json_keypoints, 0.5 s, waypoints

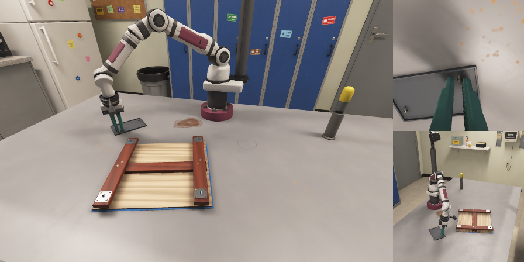R 290 -389 18, -15 -11 -98, 57 -82 0, 11. Camera 867 158 434, -81 -26 -52, -29 96 -2
{"arm": {"points": [308.2, -375.4, 136.3, 280.8, -376.0, 18.4, 298.6, -401.5, 18.5]}}

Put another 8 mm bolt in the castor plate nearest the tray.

{"arm": {"points": [307.3, -377.3, 142.5, 279.9, -377.9, 24.7, 297.7, -403.4, 24.8]}}
